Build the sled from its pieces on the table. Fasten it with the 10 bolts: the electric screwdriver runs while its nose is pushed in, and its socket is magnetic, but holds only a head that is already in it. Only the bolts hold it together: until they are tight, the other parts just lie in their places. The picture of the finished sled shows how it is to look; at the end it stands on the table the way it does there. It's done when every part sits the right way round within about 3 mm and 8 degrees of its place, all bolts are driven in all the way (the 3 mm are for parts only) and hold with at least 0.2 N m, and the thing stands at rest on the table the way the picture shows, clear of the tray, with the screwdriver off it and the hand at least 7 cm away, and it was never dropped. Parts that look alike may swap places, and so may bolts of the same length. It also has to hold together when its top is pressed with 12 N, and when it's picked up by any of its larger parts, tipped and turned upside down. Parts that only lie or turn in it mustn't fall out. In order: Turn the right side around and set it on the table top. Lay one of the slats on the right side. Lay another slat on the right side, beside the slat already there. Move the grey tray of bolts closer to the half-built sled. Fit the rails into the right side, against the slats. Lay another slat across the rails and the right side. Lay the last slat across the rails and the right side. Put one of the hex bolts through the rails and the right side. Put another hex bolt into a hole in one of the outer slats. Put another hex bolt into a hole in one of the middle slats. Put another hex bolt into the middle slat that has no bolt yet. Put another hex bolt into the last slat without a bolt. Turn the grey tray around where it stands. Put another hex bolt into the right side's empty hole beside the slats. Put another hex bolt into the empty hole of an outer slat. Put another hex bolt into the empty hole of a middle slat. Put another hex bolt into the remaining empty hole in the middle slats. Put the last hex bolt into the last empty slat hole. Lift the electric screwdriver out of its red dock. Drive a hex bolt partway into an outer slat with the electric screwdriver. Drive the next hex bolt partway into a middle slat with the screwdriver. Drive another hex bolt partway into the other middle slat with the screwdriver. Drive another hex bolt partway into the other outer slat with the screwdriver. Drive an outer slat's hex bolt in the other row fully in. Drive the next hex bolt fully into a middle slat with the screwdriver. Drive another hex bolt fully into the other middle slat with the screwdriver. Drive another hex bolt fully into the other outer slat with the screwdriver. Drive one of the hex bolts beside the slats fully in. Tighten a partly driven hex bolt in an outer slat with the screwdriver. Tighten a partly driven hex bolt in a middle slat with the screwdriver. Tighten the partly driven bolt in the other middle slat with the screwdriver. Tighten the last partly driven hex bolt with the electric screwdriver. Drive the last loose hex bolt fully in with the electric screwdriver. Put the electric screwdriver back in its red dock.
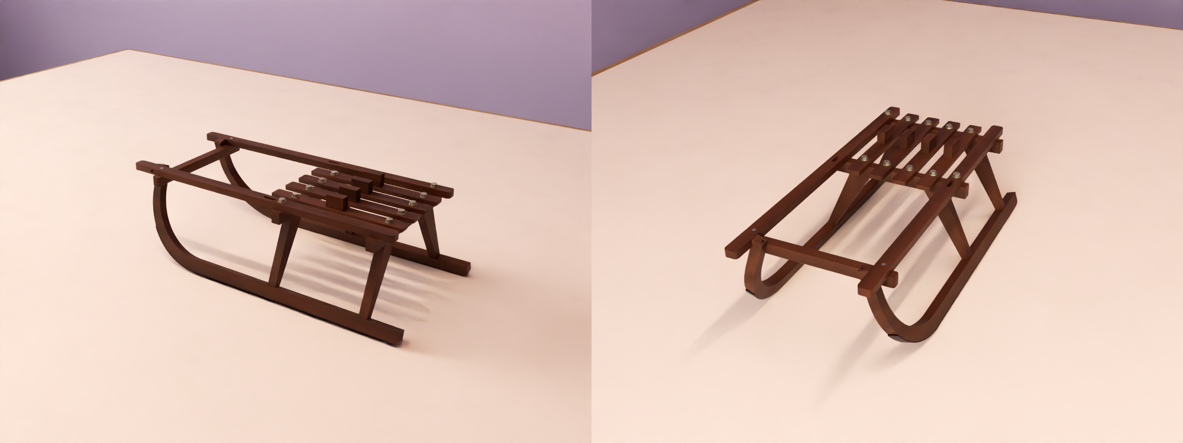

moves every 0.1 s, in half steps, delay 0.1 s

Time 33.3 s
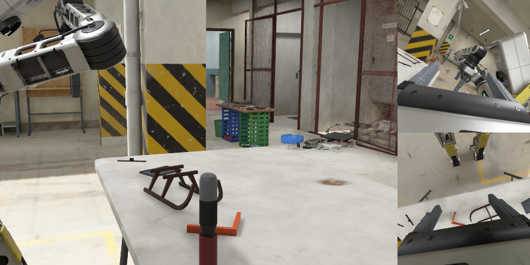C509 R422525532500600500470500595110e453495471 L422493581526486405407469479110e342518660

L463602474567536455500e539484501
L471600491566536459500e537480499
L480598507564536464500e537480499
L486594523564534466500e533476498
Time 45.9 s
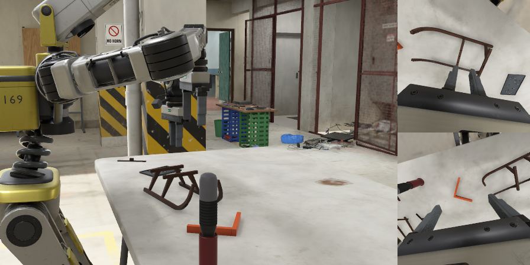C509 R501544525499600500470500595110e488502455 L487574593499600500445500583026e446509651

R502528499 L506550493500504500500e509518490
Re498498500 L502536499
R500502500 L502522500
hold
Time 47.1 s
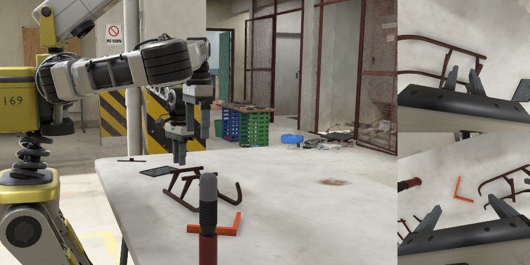C509 R503551524500600500470500595110e488504454 L489586591499600500448500585026e449513648

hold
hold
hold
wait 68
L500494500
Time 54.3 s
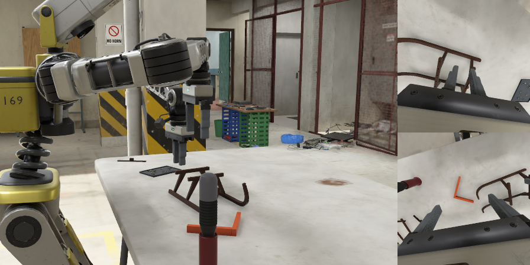C509 R503551524500600500470500595110e488504454 L489586591499600500448500585026e449513648

L500480500
L506466499500502500500
L517456496
L536462486500504500500
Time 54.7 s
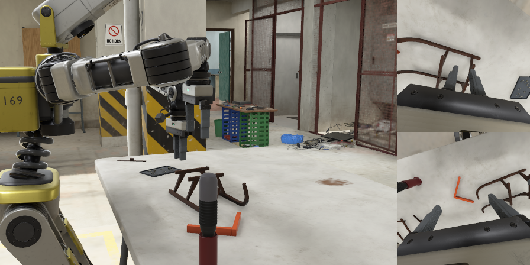C509 R503551524500600500470500595110e488504454 L490581591499600500448500586026e449511648

L563486477500506498500
L577506474500508498500
L575514473498508500500
L561522480498506500500
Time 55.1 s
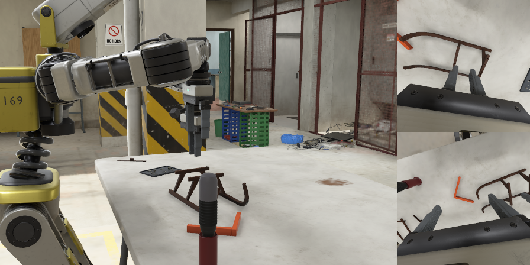C509 R503551524500600500470500595110e488504454 L504578586500600500452500588026e455511640

L538532489500504498500
L517538496
L504530499
L500518500
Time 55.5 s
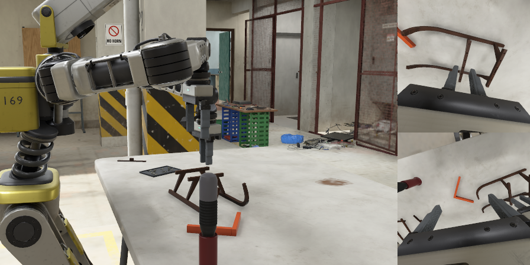C509 R503551524500600500470500595110e488504454 L511585584500600500455500589026e459515632

L500508498
hold
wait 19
L500502500
L500512502
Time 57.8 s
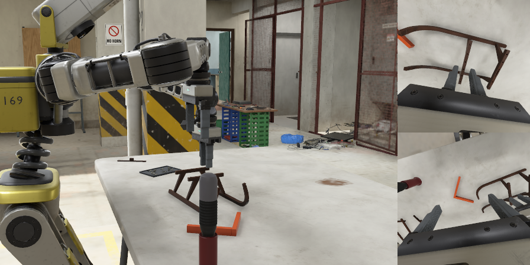C509 R503551524500600500470500595110e488504454 L511587583501600500455501589026e459517632

L500524502
L500528502
L500526500
L500524500
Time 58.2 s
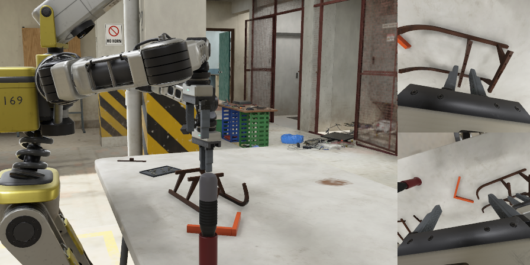C509 R503551524500600500470500595110e488504454 L511591584500600500455500589026e459519631

L500522500
L500518500
L500514500
L500508500
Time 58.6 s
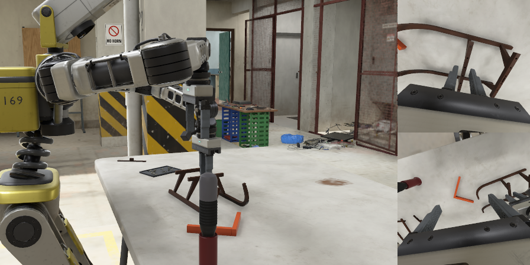C509 R503551524500600500470500595110e488504454 L511596584500600500455500589026e460521631

L500504500
hold
L500500500500500500474
hold
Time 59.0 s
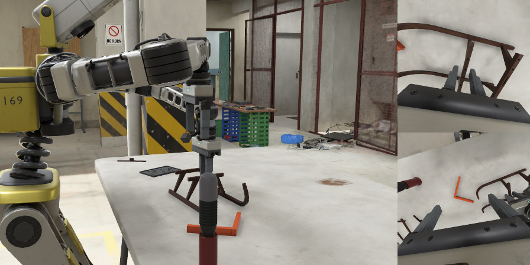C509 R503551524500600500470500595110e488504454 L511597584501600500455501589026e460522630

hold
hold
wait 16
L500496500
L498482500
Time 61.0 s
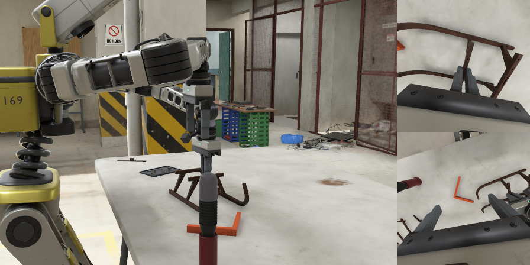C509 R503551524500600500470500595110e488504454 L511597584500600500455500589008e460522630

L498468500500496500500
L498466500500482500500
L498470500500470500500
L495476497500466500500
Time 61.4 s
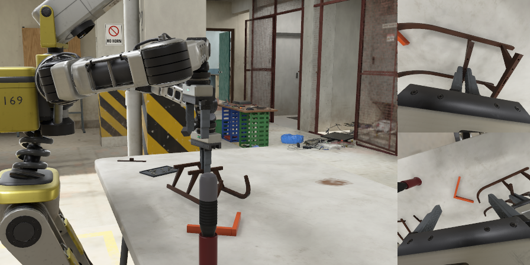C509 R503551524500600500470500595110e488504454 L511591584501600500446501584008e459519632

L493478494500464500500
L492480492500464500500
L490486489500464500500
L488490489500464500500
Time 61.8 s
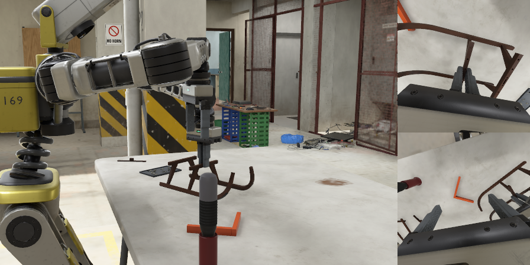C509 R503551524500600500470500595110e488504454 L509586582501600500425500567008e459516632

L487492486500466502500
L487494486500466500500
L485498486500464500500
L484498488500464500500
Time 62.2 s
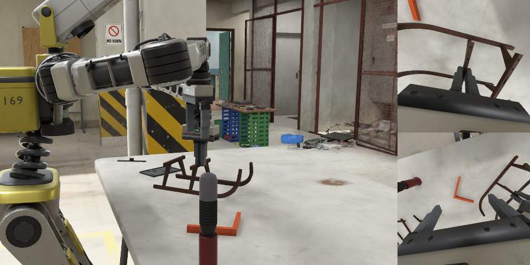C509 R503551524500600500470500595110e488504454 L506585579500600500410500544008e459515632

L486500488500464500500
L488500489500466500500
L486500488500466500500
L486500488500464500500
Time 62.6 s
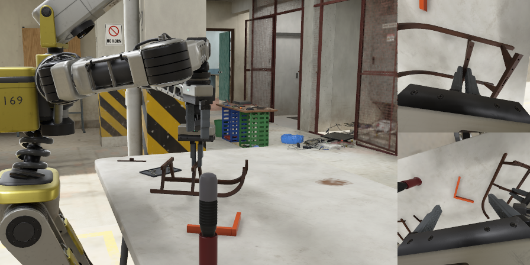C509 R503551524500600500470500595110e488504454 L503585577500600501402500518008e459515632

L487500486498464500500
L489500487498464500500
L488498489500464500500
L488498489500466500500
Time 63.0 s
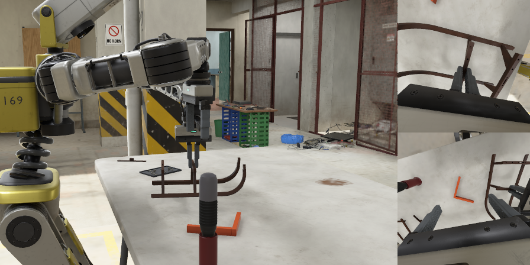C509 R503551524500600500470500595110e488504454 L500585574500600500401500490008e459515632

L486500488500466500500
L486500488500464502500
L488500489500464502500
L488500489500466500500
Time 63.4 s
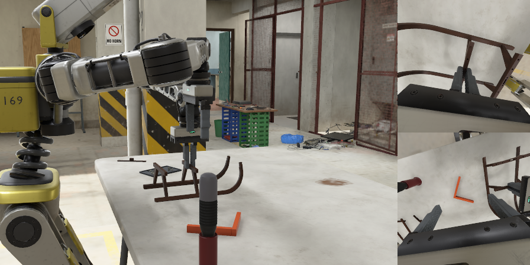C509 R503551524500600500470500595110e488504454 L497585571499600500408500460008e460515631

L486498488500466500500
L486498488500464500500
L488500489500464500500
L488500489500464500500
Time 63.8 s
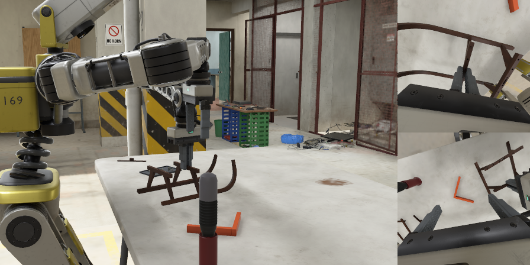C509 R503551524500600500470500595110e488504454 L495585569500600500421500439008e460515630

L488500489500464500500
L488498489500466500500
L486500488500466500500
L486500488500464500500
